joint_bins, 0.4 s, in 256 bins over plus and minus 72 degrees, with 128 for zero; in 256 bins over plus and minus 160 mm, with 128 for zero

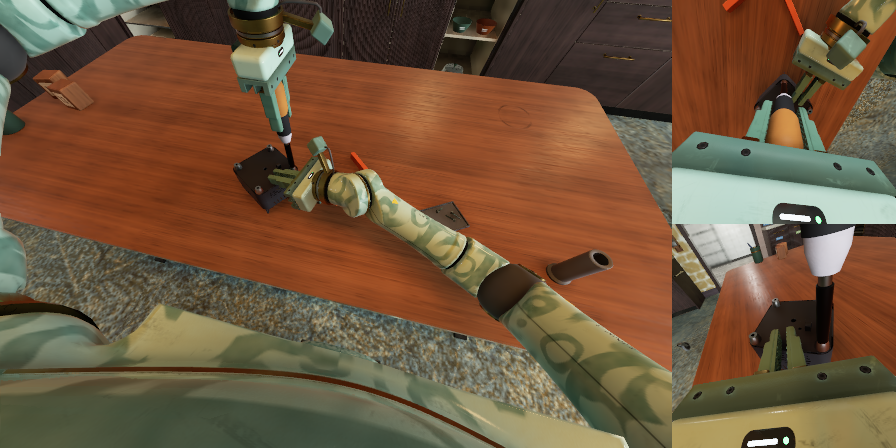R joints 57 3 -69 87 -133 31 -22, 481 229 94, 22 94 -28, 97 -22 1, 9. L joints 115 43 -90 100 139 -118 7, 522 207 220, 0 0 -100, -100 1 0, 34. Torso joints 226. Base. Head 14 60. Camera 179 15 482, 48 12 -87, 24 -97 0

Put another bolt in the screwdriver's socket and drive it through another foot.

128 128 128 128 128 128 128 22 128 128 128 128 128 128 128 1 128 128 128 128 128 128
